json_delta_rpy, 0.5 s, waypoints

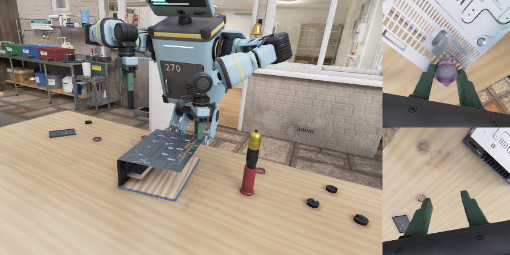R 489 -38 277, 0 0 -100, 50 87 0, 48. L 446 275 121, 0 0 -100, -78 -62 0, 36. Base. Camera 1269 638 480, -85 -41 -35, -45 89 5

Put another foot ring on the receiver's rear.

{"right": {"position": {"x": 0.5, "y": 0.3, "z": -0.8}}, "left": {"position": {"x": -0.9, "y": 1.8, "z": 8.0}, "rotation": {"roll": -0.1, "pitch": 0.1, "yaw": -0.4}, "grip": 0.42}}
